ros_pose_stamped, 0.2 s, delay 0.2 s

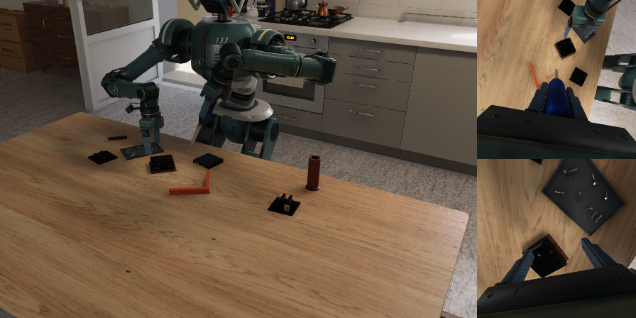R 399 -64 825, 1 0 -100, -91 -42 -1, 94. L 439 223 1034, -1 -46 -89, -99 -14 8, 35. Base. Camera 1525 1064 1551, -74 -49 -45, -55 83 0
right_pose: {position: {x: 0.3989, y: -0.0642, z: 0.8251}, orientation: {x: -0.844, y: 0.537, z: -0.002, w: 0.003}}
right_gripper: {position: 0.0937}
left_pose: {position: {x: 0.4388, y: 0.2231, z: 1.0342}, orientation: {x: 0.739, y: -0.629, z: 0.152, w: 0.184}}
left_gripper: {position: 0.0351}
base: {forward: 0.0000, left: 0.0000, turn_left: 0.000}

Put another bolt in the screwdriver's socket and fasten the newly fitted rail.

right_pose: {position: {x: 0.3780, y: -0.1369, z: 0.8173}, orientation: {x: -0.699, y: 0.715, z: -0.001, w: 0.001}}
right_gripper: {position: 0.0361}
left_pose: {position: {x: 0.4387, y: 0.2231, z: 1.0352}, orientation: {x: 0.739, y: -0.629, z: 0.153, w: 0.184}}
left_gripper: {position: 0.0000}
